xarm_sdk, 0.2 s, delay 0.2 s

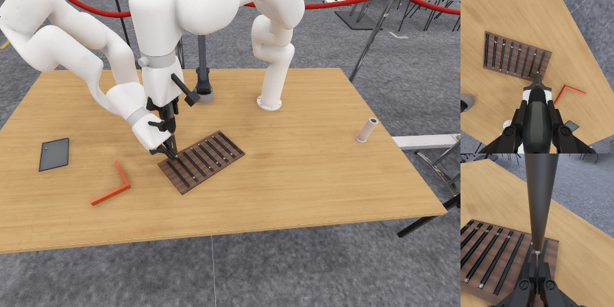R 453 -131 862, 53 62 -58, 77 -64 1, 2. L 471 -109 1074, -2 0 -100, 77 -63 -1, 30. Camera 1005 -18 1514, -63 11 -77, 11 99 6
right.set_servo_cartesian([452.8, -130.7, 861.6, 178.7, -54.4, 51.0])
right.set_gripper_position(21)
left.set_servo_cartesian([471.4, -109.0, 1074.5, -179.4, 0.8, 50.8])
left.set_gripper_position(283)

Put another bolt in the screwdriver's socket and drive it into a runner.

right.set_servo_cartesian([452.5, -130.8, 861.5, 178.7, -54.4, 51.0])
right.set_gripper_position(12)
left.set_servo_cartesian([471.3, -107.5, 1067.4, -179.4, 0.8, 50.3])
left.set_gripper_position(0)
